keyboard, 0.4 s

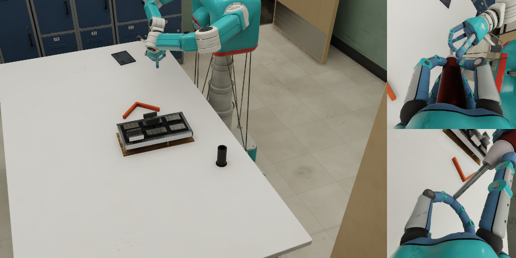R -185 1088 1983, 0 60 -80, -100 -1 -1, 0, tips 0 -4 111, 94 0 111, 0 4 111, -94 0 111. L -179 1001 1894, -5 67 74, -20 -73 65, 26, tips 0 21 122, 20 0 122, 0 -19 122, -19 0 122. Base. Camera 1233, 0 61 79, 100 -1 0

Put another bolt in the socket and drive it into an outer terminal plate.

R> a1 r1 L> x15
